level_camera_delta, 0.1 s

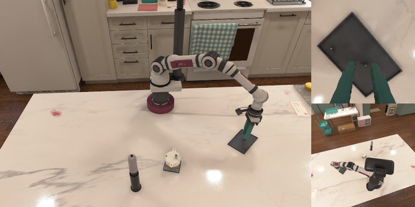R 450 921 836, -8 99 -7, 1 7 100, 26. Camera 964, -1 64 77, 100 2 0

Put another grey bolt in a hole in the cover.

R499498502488479516494
